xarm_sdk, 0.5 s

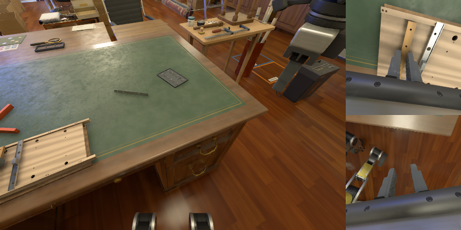R 389 -254 257, 0 0 -100, 71 -71 1, 30. L 277 518 51, 0 -1 -100, 45 -89 1, 12. Base. Head 0 50. Camera 117 0 460, 64 0 -77, 0 -100 0
right.set_servo_cartesian([389.2, -253.6, 256.7, 179.6, 0.0, 44.9])
right.set_gripper_position(230)
left.set_servo_cartesian([276.7, 518.5, 51.1, 179.7, 0.2, 26.9])
left.set_gripper_position(91)
base.move(0.0, 0.0, 0.0)
head.move(0.1, 50.0)

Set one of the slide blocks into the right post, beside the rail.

right.set_servo_cartesian([389.1, -253.6, 256.7, 179.6, 0.0, 44.9])
left.set_servo_cartesian([276.4, 518.5, 49.0, 179.7, 0.2, 27.0])
left.set_gripper_position(1)
head.move(0.1, 49.8)
